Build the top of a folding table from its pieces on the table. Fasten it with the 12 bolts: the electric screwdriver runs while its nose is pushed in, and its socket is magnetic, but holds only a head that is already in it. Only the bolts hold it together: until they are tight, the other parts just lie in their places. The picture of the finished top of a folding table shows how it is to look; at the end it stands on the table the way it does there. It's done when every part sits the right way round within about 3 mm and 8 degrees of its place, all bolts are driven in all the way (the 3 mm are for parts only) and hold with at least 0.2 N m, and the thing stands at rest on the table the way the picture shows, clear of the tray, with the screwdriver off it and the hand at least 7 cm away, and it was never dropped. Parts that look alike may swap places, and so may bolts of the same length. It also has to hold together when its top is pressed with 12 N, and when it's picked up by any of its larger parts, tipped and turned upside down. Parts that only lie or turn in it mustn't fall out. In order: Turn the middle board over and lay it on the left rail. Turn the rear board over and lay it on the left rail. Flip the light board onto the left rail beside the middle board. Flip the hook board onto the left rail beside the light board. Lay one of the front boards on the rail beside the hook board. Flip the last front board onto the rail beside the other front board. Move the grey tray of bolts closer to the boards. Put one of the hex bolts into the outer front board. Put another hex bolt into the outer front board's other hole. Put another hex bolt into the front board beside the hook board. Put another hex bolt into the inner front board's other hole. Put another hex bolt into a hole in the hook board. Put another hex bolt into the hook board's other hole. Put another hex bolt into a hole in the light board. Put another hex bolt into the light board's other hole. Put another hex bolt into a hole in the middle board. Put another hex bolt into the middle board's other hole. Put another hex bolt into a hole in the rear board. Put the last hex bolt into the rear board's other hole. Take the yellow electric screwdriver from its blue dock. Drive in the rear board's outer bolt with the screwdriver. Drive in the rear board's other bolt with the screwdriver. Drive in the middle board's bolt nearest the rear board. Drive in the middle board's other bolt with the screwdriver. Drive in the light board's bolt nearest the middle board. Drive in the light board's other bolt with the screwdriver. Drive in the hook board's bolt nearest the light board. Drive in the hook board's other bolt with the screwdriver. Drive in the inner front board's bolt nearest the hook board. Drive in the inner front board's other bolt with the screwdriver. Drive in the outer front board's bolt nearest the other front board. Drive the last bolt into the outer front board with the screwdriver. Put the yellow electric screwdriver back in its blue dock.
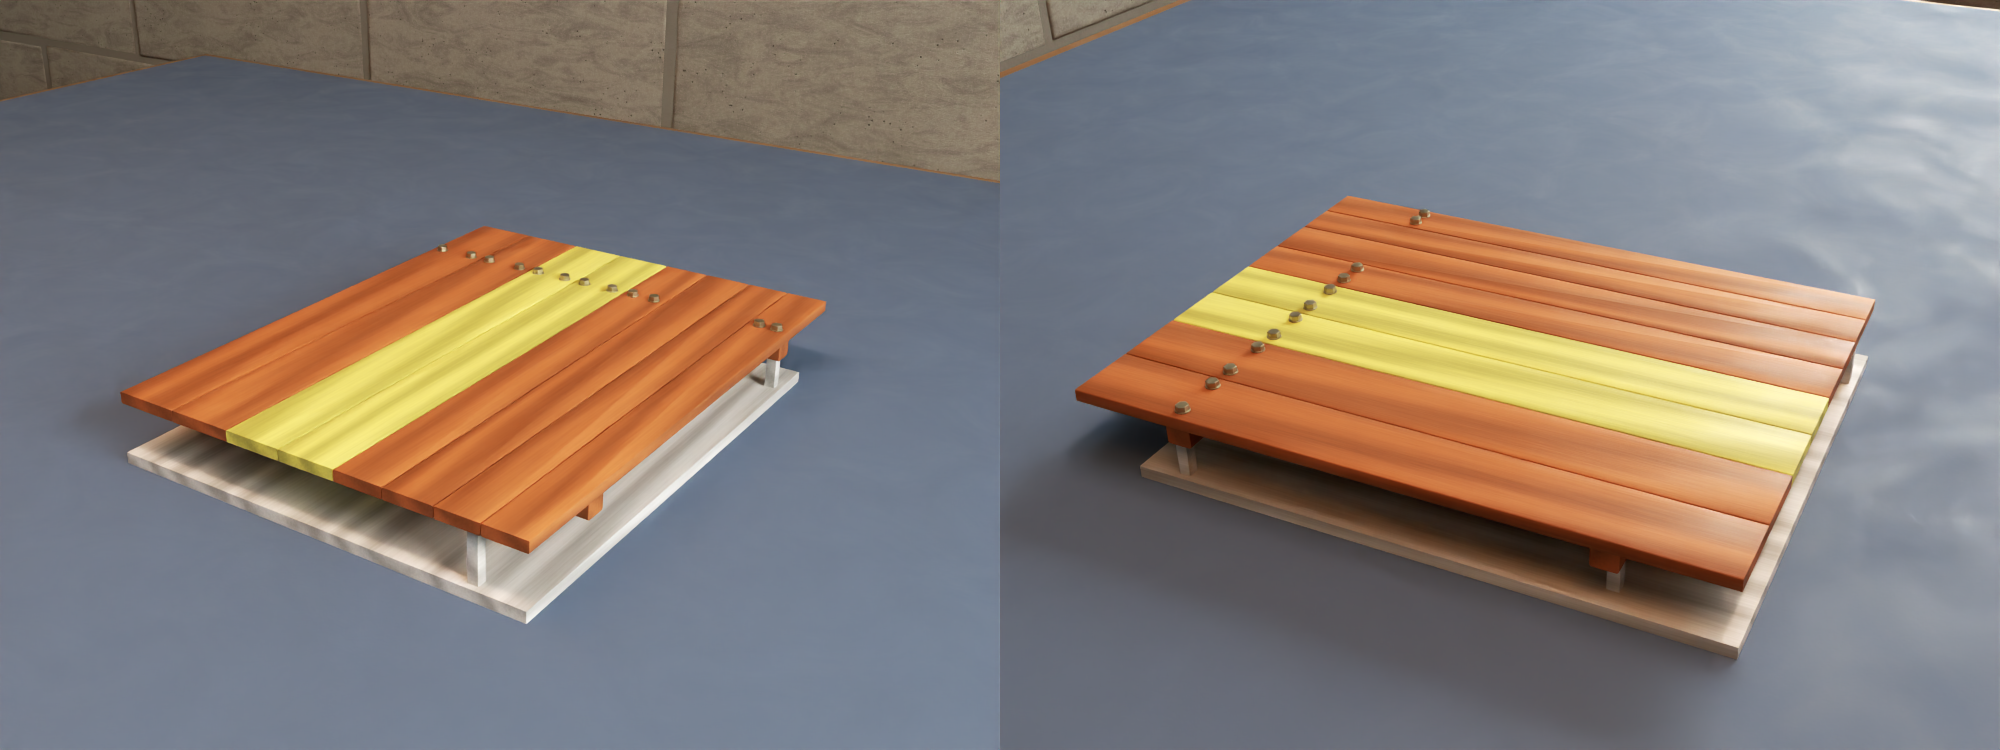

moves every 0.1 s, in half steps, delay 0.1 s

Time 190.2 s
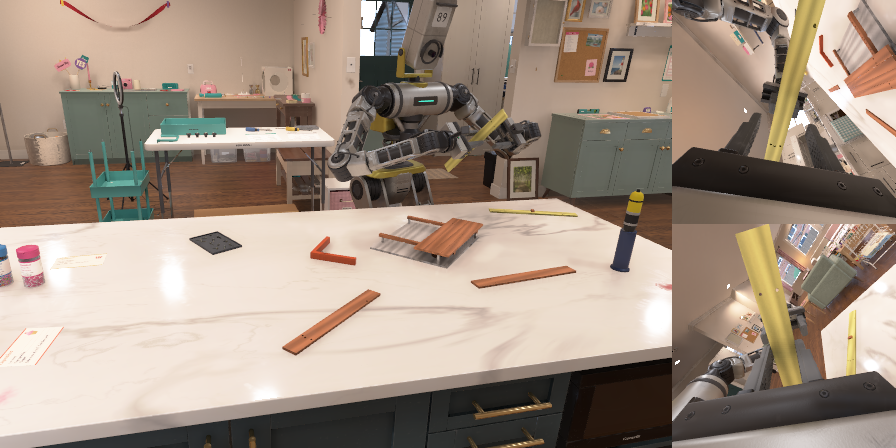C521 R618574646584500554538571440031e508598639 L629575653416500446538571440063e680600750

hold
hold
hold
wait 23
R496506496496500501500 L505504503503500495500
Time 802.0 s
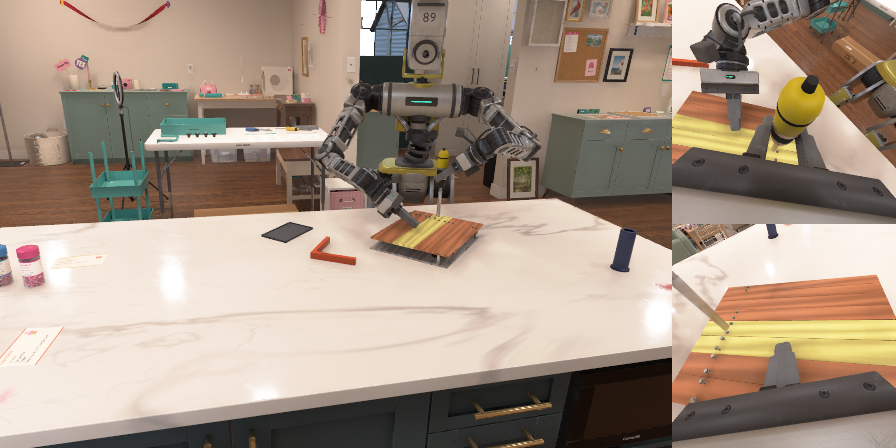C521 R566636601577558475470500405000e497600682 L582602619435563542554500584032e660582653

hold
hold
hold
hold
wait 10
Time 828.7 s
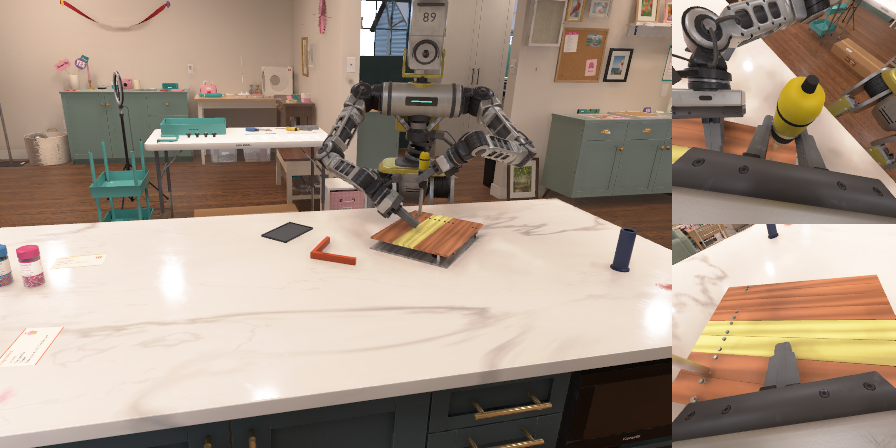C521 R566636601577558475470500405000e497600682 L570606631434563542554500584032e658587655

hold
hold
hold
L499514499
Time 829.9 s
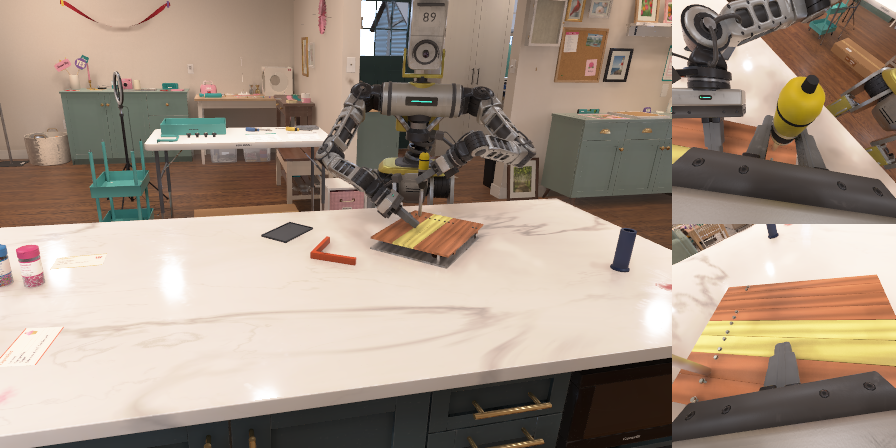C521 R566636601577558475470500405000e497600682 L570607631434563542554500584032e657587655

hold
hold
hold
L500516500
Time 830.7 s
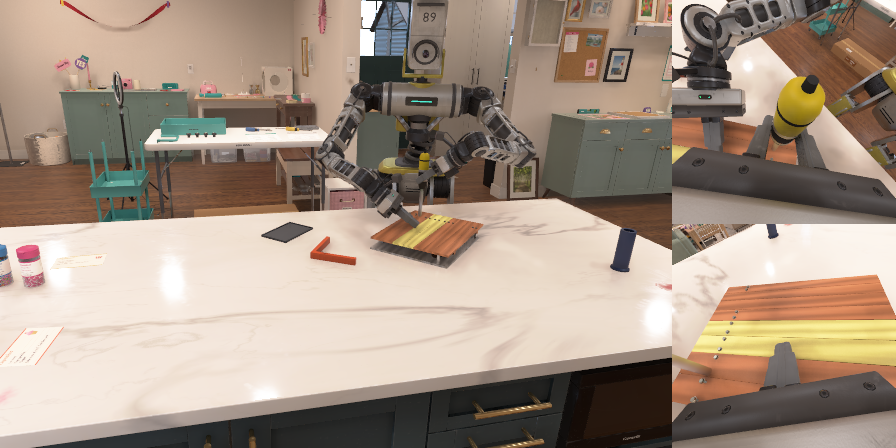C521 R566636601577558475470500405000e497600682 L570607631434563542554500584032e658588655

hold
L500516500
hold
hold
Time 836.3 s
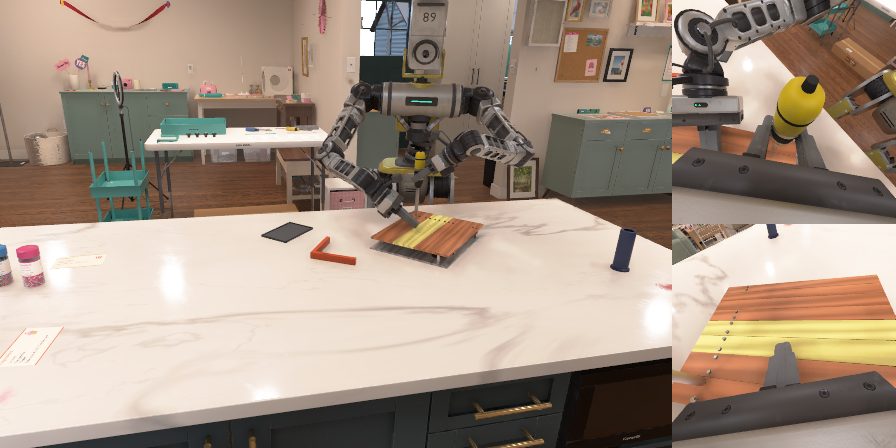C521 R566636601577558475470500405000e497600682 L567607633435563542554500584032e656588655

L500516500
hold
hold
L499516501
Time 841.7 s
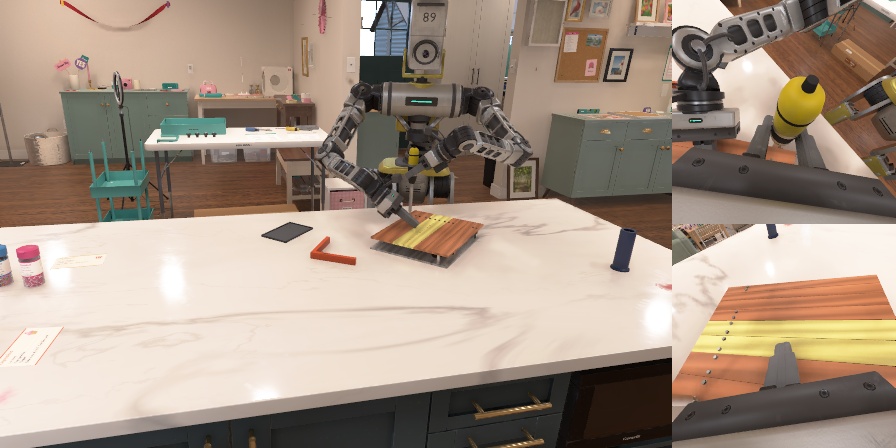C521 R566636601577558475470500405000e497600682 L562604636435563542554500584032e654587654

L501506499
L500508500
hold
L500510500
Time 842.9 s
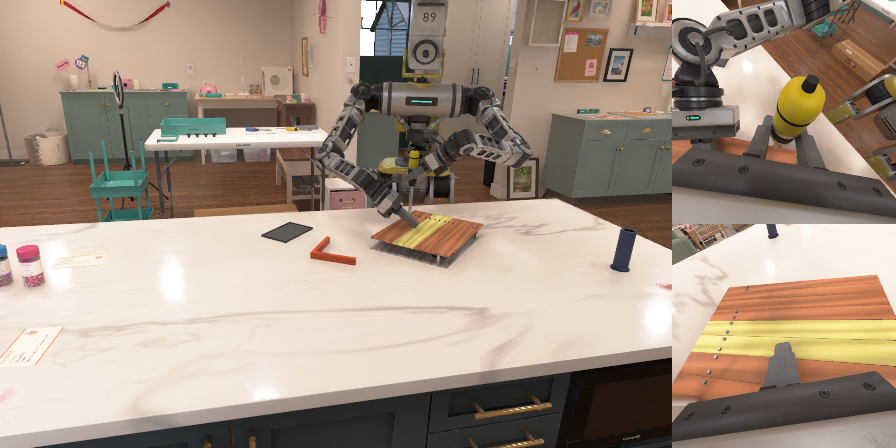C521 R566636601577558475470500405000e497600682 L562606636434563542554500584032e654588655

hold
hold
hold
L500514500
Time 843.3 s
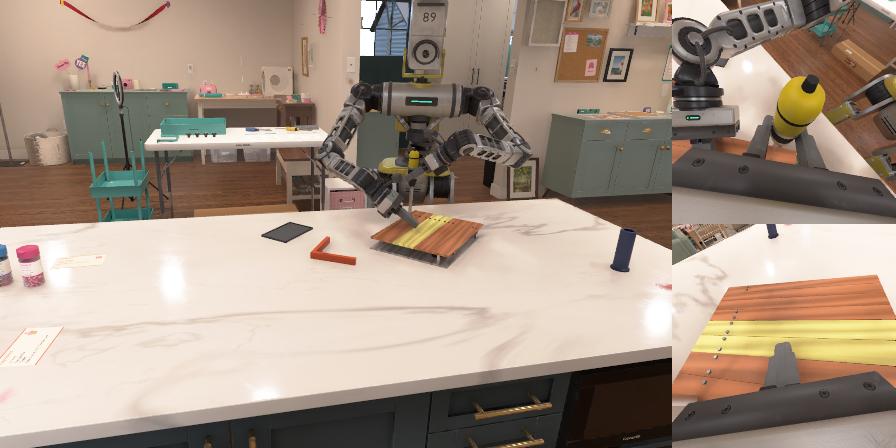C521 R566636601577558475470500405000e497600682 L562606636434563542554500584032e654588655

L500516500
hold
L499518501
hold
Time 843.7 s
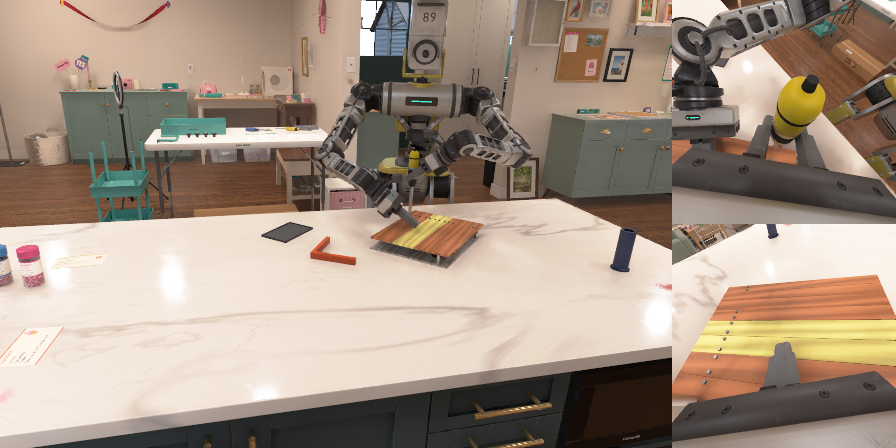C521 R566636601577558475470500405000e497600682 L562607636434563542554500584032e654588655

hold
hold
hold
hold
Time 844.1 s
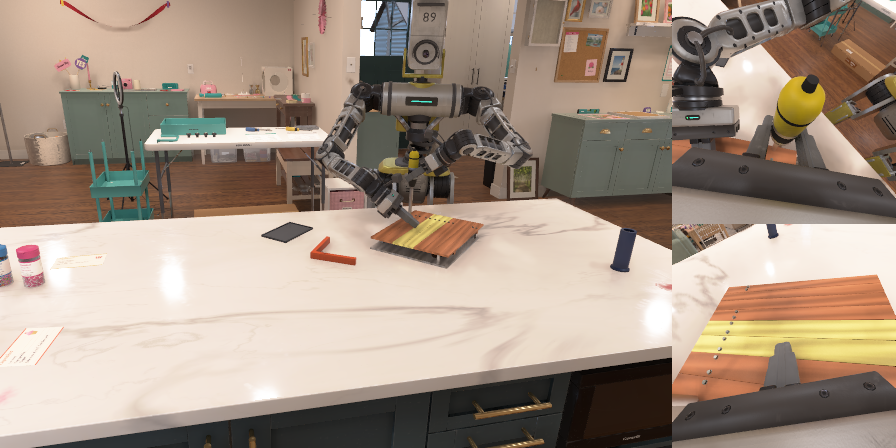C521 R566636601577558475470500405000e497600682 L562607636434563542554500584032e654588655

L499518499
hold
hold
hold
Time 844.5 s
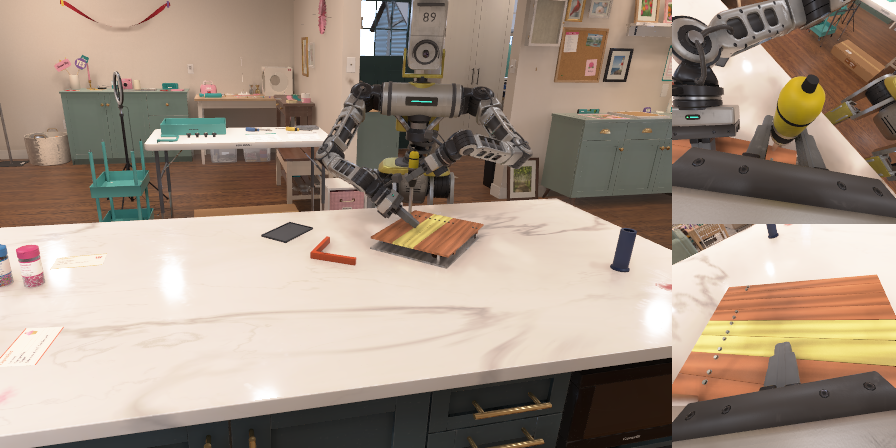C521 R566636601577558475470500405000e497600682 L562607636434563542554500584032e654588655

hold
hold
hold
hold
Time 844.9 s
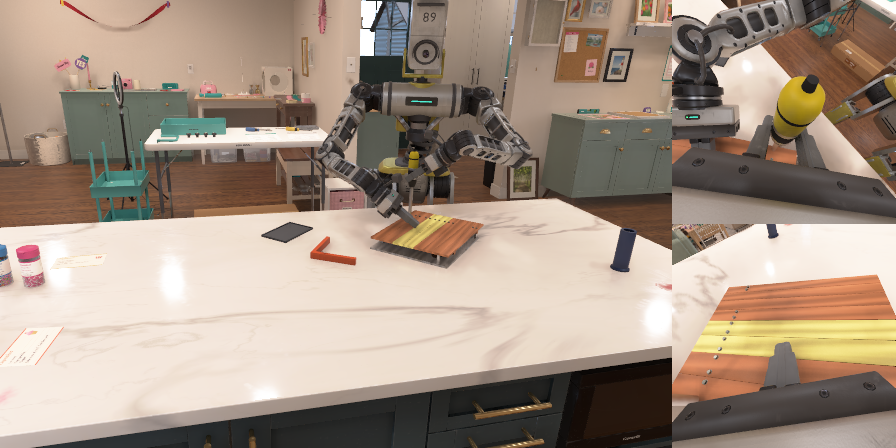C521 R566636601577558475470500405000e497600682 L562607636434563542554500584032e654588655

hold
L499518501
hold
hold
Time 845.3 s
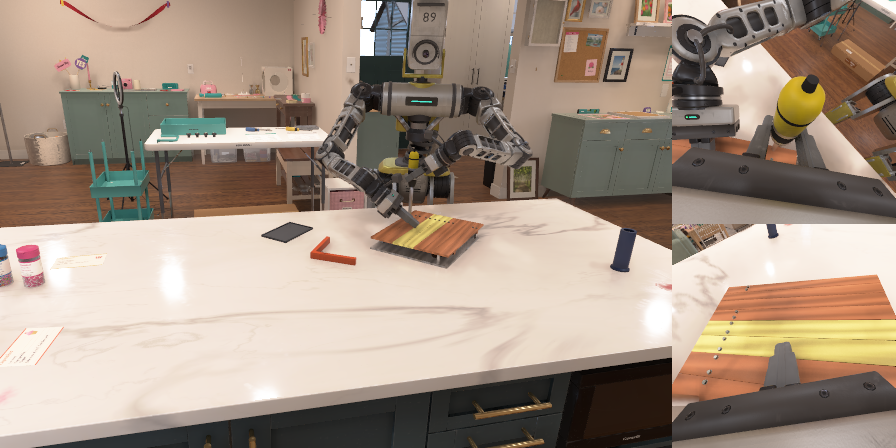C521 R566636601577558475470500405000e497600682 L562607636434563542554500584032e654589655

hold
hold
hold
L500518500
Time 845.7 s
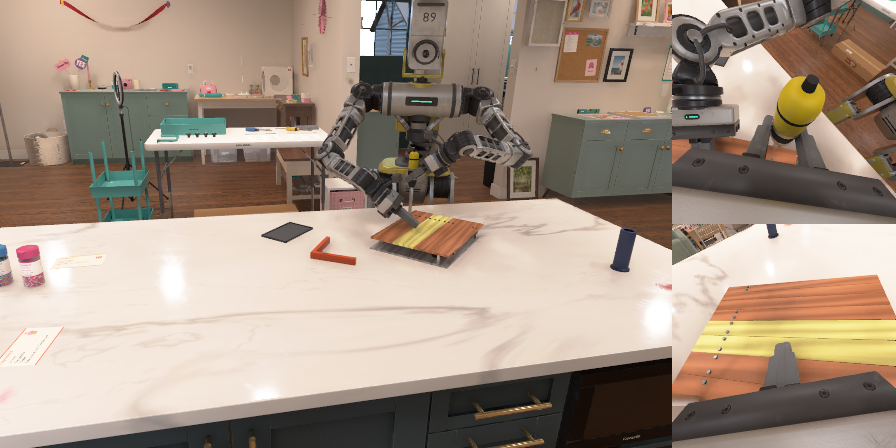C521 R566636601577558475470500405000e497600682 L562607636434563542554500584032e654589655

hold
hold
hold
hold
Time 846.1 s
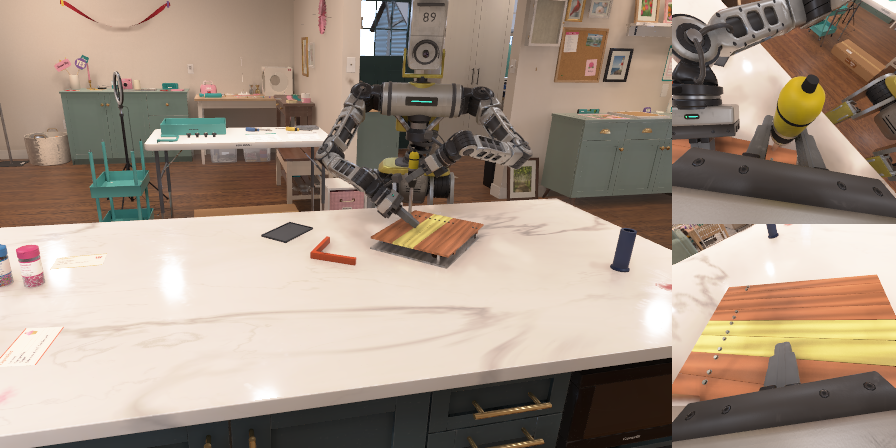C521 R566636601577558475470500405000e497600682 L562607636434563542554500584032e654589655

hold
hold
hold
hold
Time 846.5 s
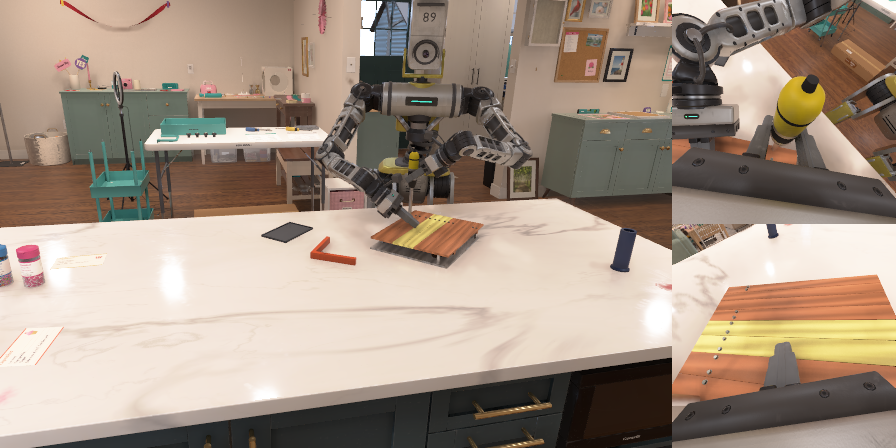C521 R566636601577558475470500405000e497600682 L562607636434563542554500584032e654589655

hold
hold
hold
hold
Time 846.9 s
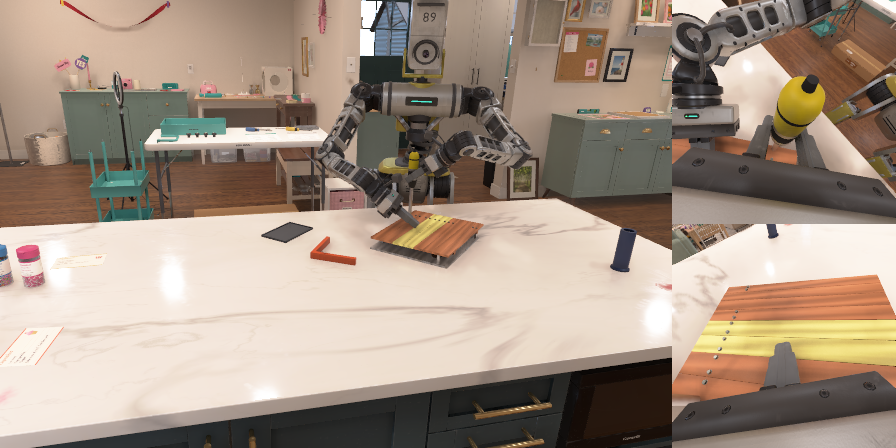C521 R566636601577558475470500405000e497600682 L562607636434562542554500584032e654589655

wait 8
L500512500
L500506500
L500498500
L500490500
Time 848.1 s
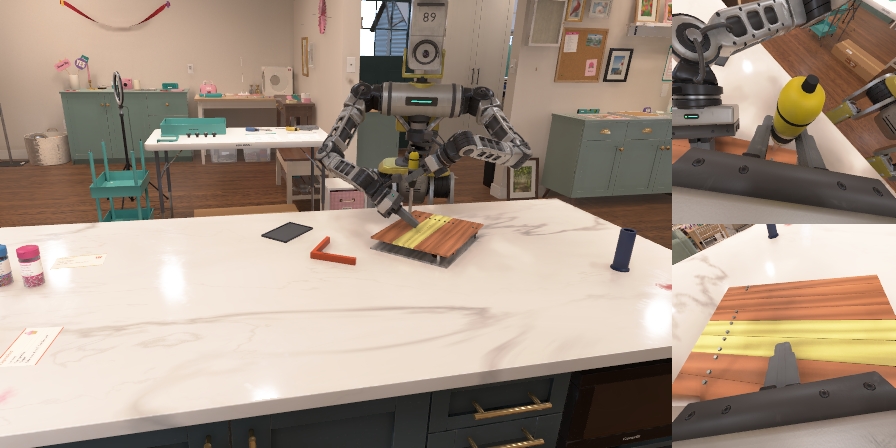C521 R566636601577558475470500405000e497600682 L562607636434563542554500584032e654589655

L500480500
L501468499
L501466499
L501482499
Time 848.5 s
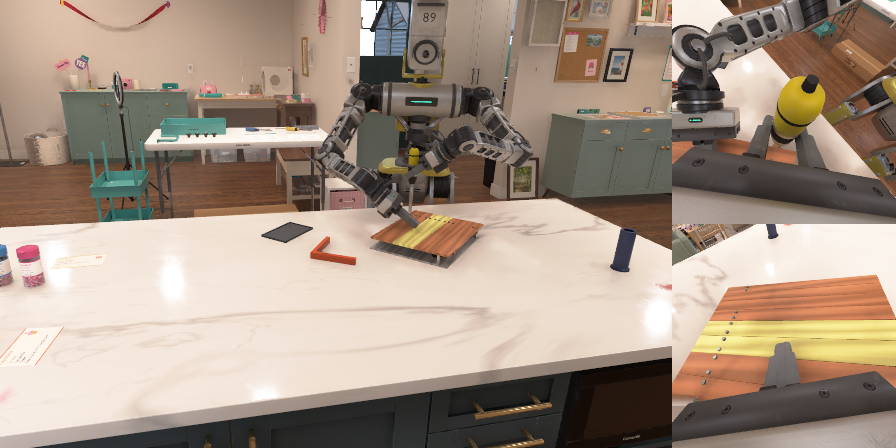C521 R566636601577558475470500405000e497600682 L562602636435563542554500584032e654586654

hold
L500496500
Le497508503
hold
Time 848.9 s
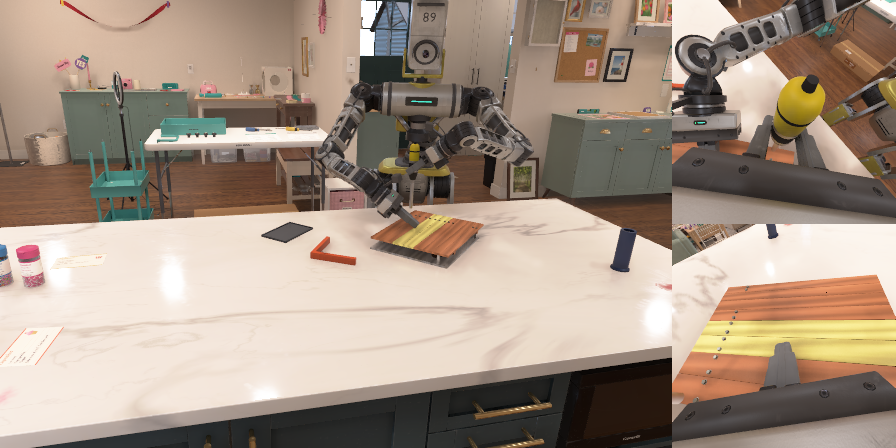C521 R566636601577558475470500405000e497600682 L562601636435563542554500584032e654586653

hold
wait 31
R499504501
R499498501 L500492500
R499488501 L500480500
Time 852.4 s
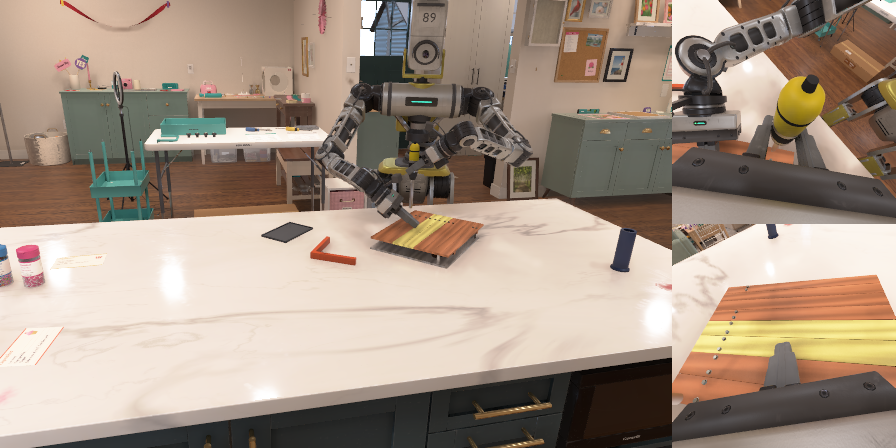C521 R565636601577558475470500405000e496600682 L562601636435563542554500584032e654587654

R500470500 L501464499
R499456501 L503456497496502501500
R496448504 L510452493491506502500
R491444511 L522456486481510503500
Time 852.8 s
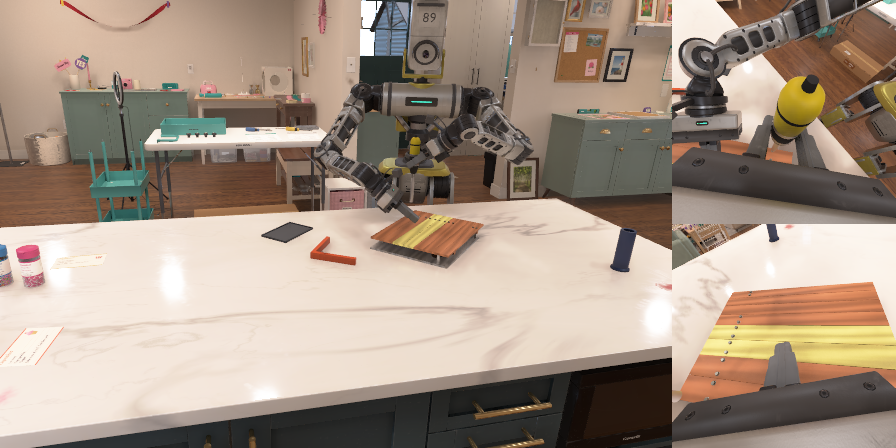C521 R565630601577559475470500405000e495598681 L563594635435564541554501584032e654584652

R479446524 L538470474470516503500
R467448541500500500540 L553484466460524504500
R454452557500500500540 L563492460452530503500
R448454568501498499540 L567494458449534503500
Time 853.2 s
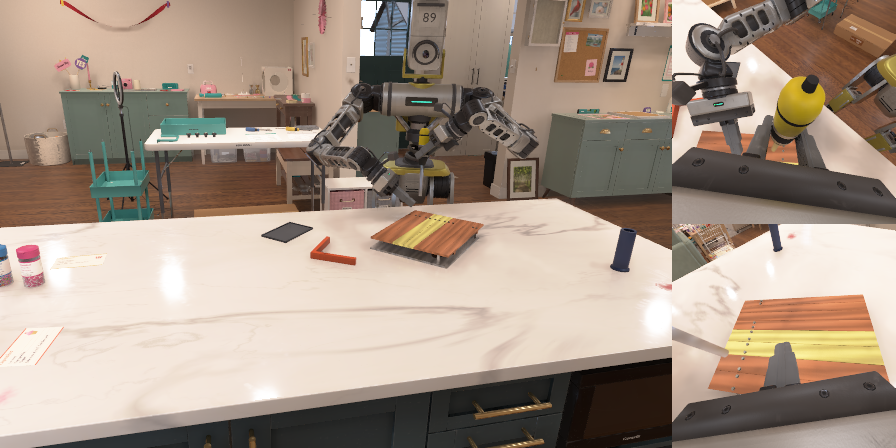C521 R561618607577559475469500405003e487595685 L570588630438570535564519575032e657578651

R444456575501498499536 L570494458449538500500
R442456576 L572498457449540497500
R441456575 L570498456451540496500
R439454573 L570498456452540495500
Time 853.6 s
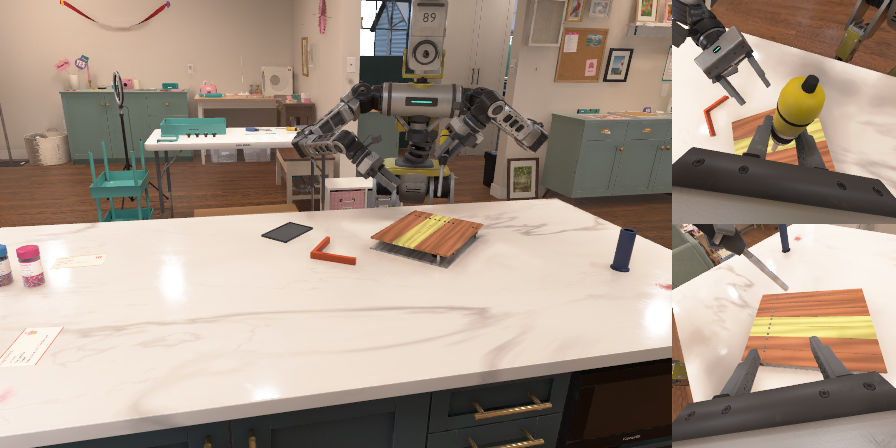C521 R549609622577559475469500405070e472591698 L585587621445581522580543542032e665573652

R438456572 L570498456452542492500
R442458571 L572498457454544488500
R447462564 L573498456455546486500
R455470554 L575496457458546486500
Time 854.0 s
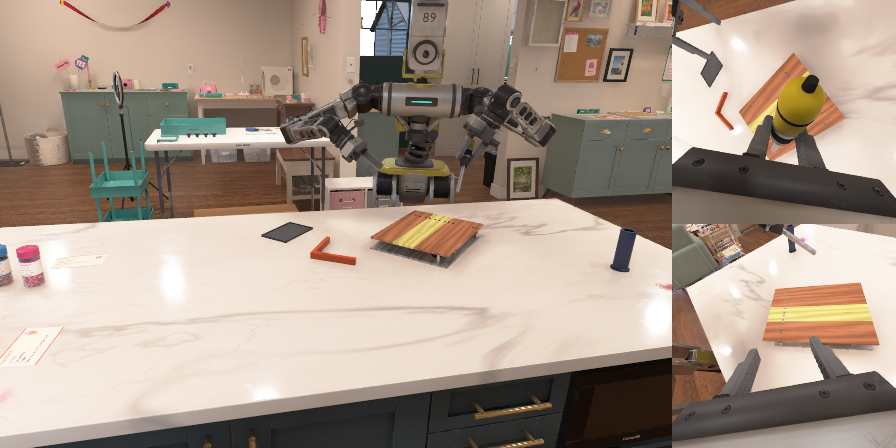C521 R536599638577559475469500405070e460581714 L600587611455589508589545499032e671569653

R470480538 L573496459461546484500
R483486523 L570496458461548481500
L569496457462548478500
L570496456463548477500
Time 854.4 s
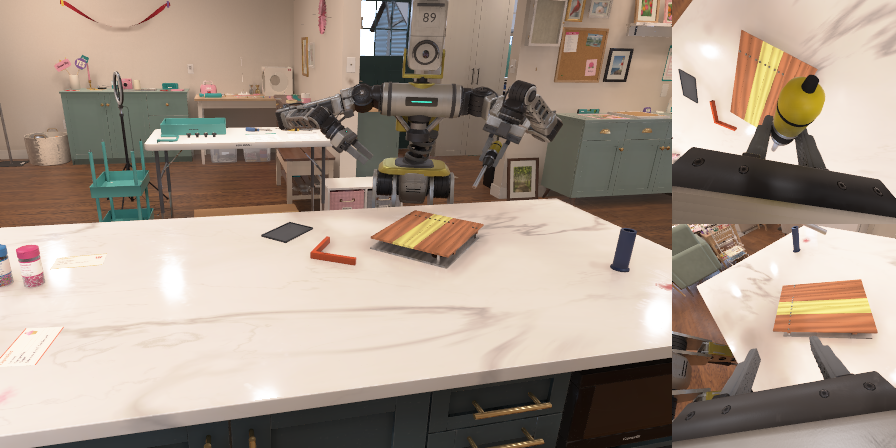C521 R529594647577559475470500405070e455571725 L618586601468594492584524451032e678564656

L572492454467548476500
L573492453469548474500
L573494453469548471500
R499500501 L573496456471548467500
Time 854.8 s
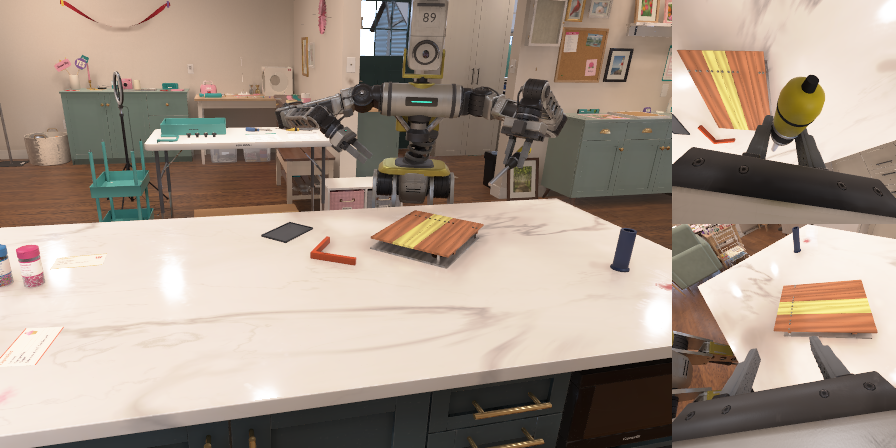C521 R529594647577559476470500405070e455571724 L632585592478595479566499425032e681562658

L573494456475548466500
L575494457476548465500
L575492457478548463500
R500500500 L573492459478548461500
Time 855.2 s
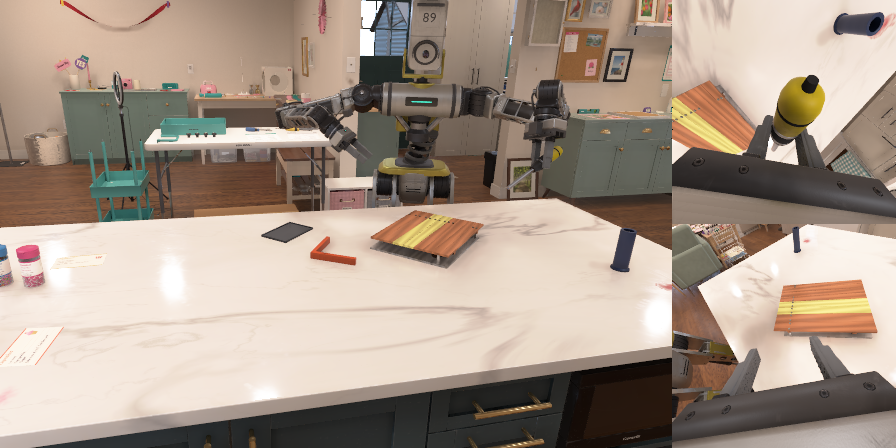C521 R529594647577559476470500405070e455571725 L647585582492594466531470410032e684559660

L570492458481546458500
L572494457484544458500
L570492458485544457500
L570490461487544453500
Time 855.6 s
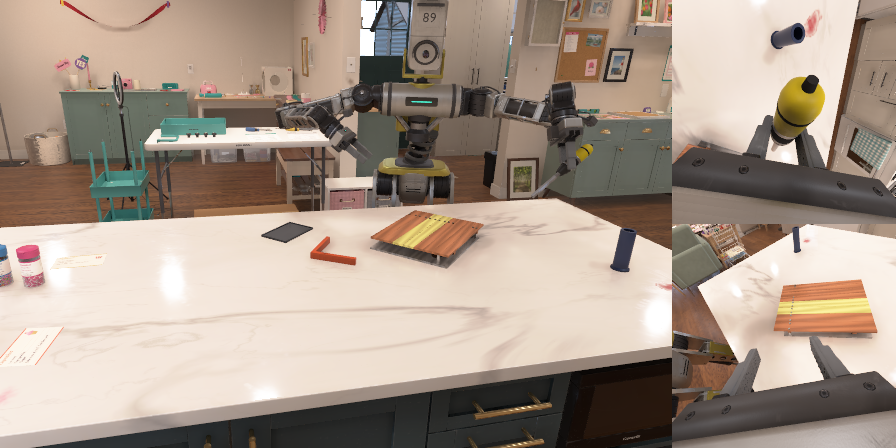C521 R529594647577559476470500405070e455571725 L663584573505588453488454412032e686557662

L570490461488542451500
L573488459491540451500
L573488456493540450500
L570488456496538447500
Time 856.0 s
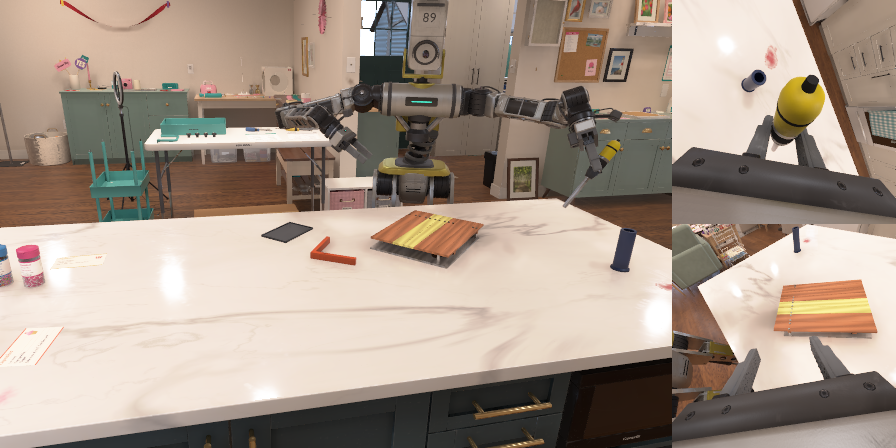C521 R529594647577559476470500405070e455571725 L679582564519580443446459426032e687556663

L567488458499536448500
L563490462498532450500
L553496469499526457500
L540504475500520467500
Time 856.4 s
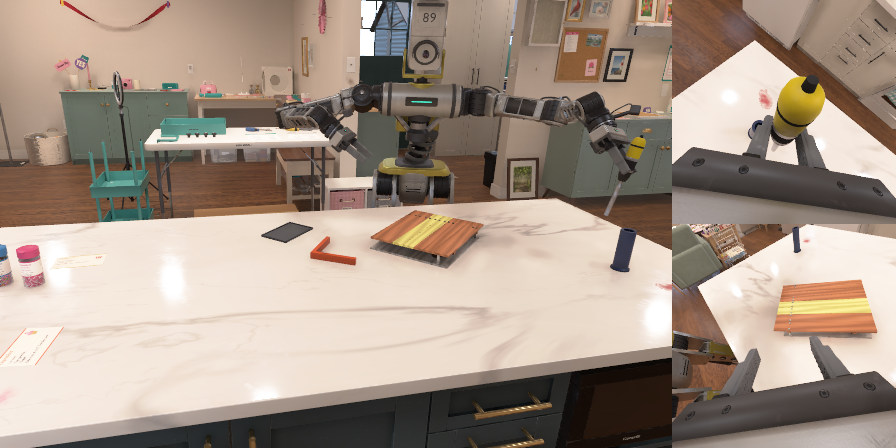C521 R529594647577559476470500405070e455571725 L694580554531569434418485445032e686555661

L524514484500512479500
L512524492499506490500
L503536497499502496500
L499544501
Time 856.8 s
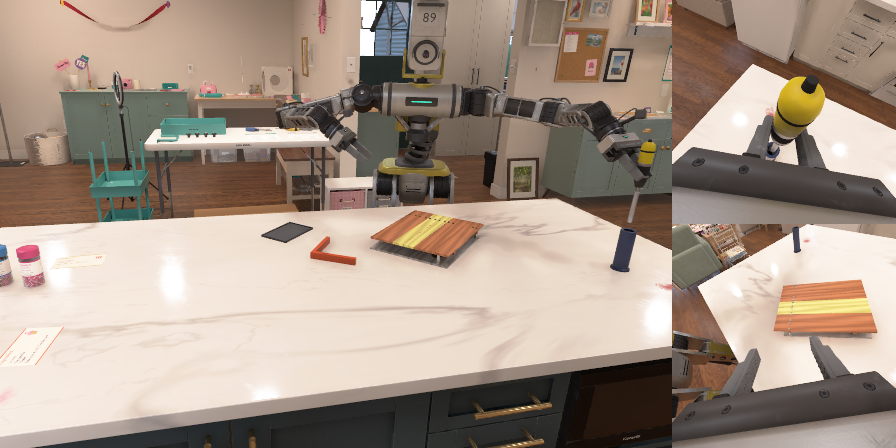C521 R529594647577559476470500405070e455571725 L700583551536563431411500454032e685556660

L497552503
L499558501
L497558500
L497556500
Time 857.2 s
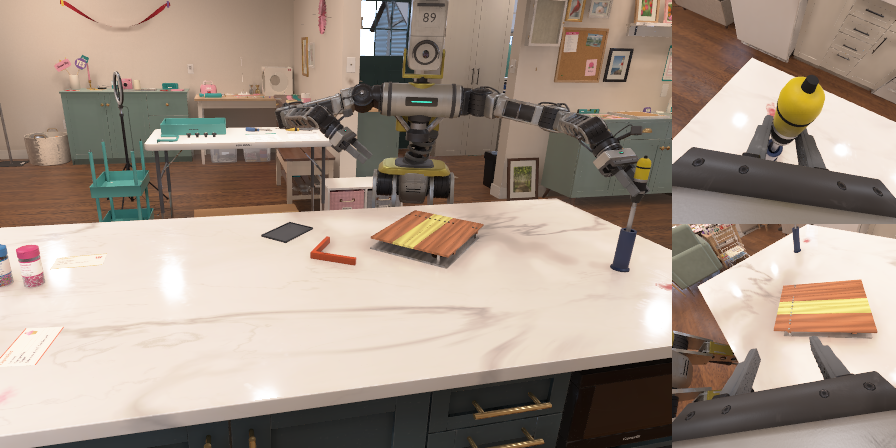C521 R529594647577559476470500405070e455571725 L700594551536563431411500454032e685560661

L499554501
L499550501
L500542500
L500534500
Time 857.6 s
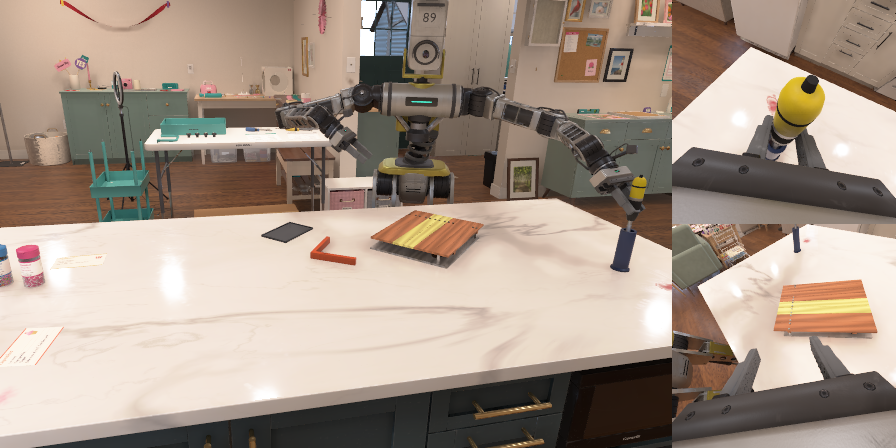C521 R529594647577559476470500405070e455571725 L700606551536563431411500454032e683565660

L501526501
L499522501
L500518500
L500514500
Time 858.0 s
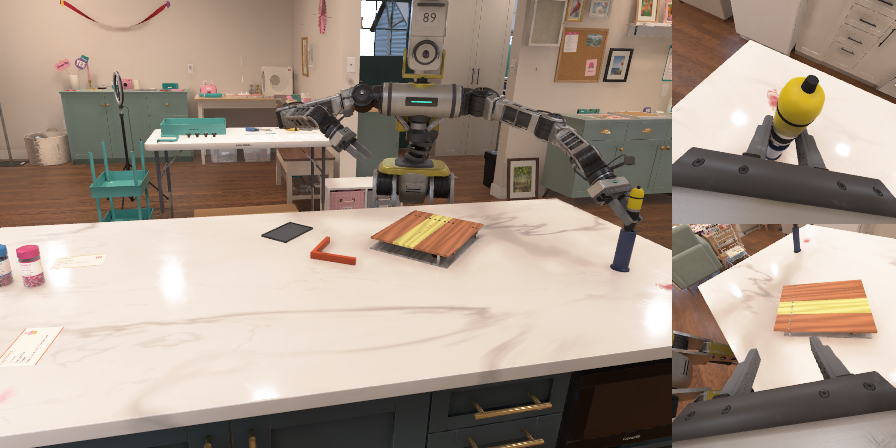C521 R529594647577559476470500405070e455571725 L700613551536563431411500454032e682568660

L500510500
hold
hold
hold
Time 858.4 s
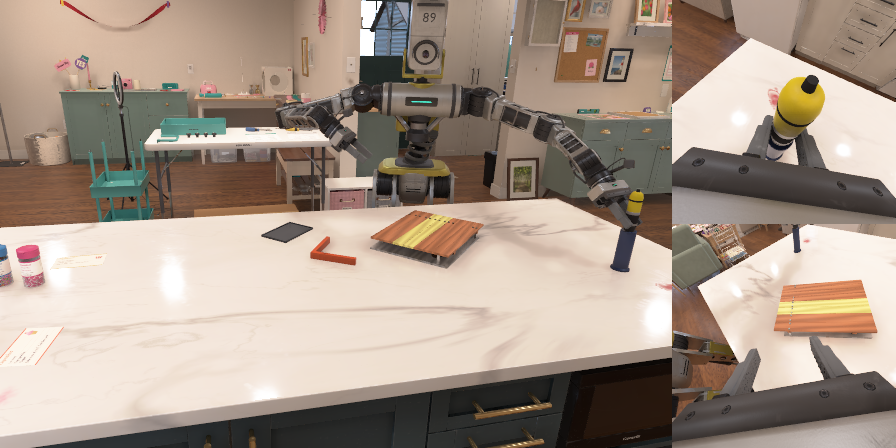C521 R529594647577559476470500405070e455571725 L700615551536562431411500454032e681568660

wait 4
L497502500
L497500500500500500514
hold
L497500500501500501511
hold
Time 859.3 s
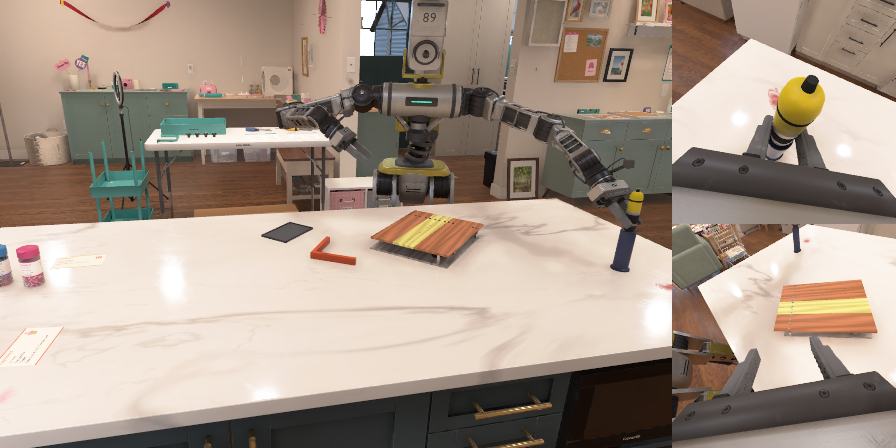C521 R529594647577559476470500405070e455571725 L700615551536563431411500454032e681568660

hold
hold
L501502501500500500528
L503504500
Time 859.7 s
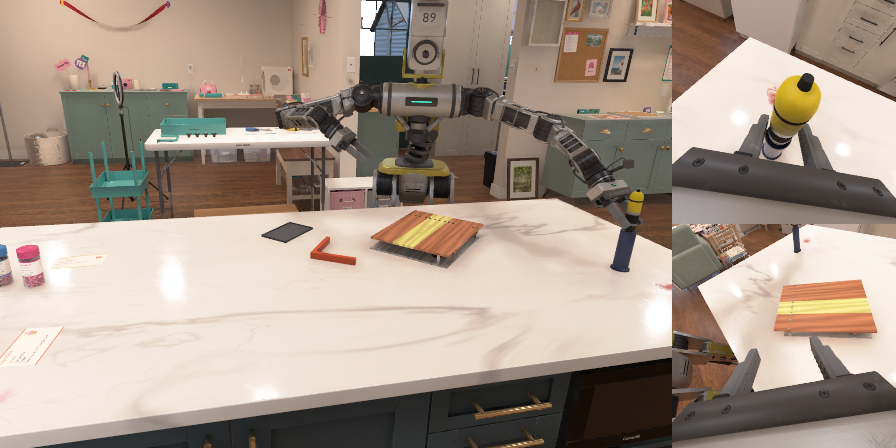C521 R529594647577559476470500405070e455571725 L700615551536563431411500454045e681568660

hold
hold
L500498503
L500496506
